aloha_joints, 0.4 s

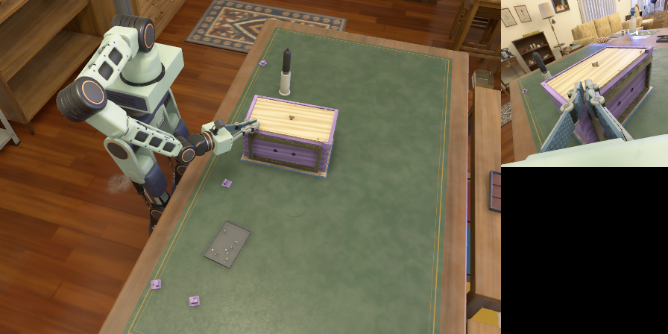R joints 84 78 37 125 51 38 10, 413 8 940, 55 81 -21, 82 -57 0, 6. Torso joints 448. Base. Camera 738 -1001 2000, -20 60 -77, 95 31 -1
[1.469, 1.358, 0.648, 2.184, 0.883, 0.668, 0.167, 0.04, 0.448, 0.000, 0.000, 0.000]

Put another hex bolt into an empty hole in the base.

[1.473, 1.361, 0.646, 2.188, 0.883, 0.664, 0.160, 0.00, 0.448, 0.000, 0.000, 0.000]
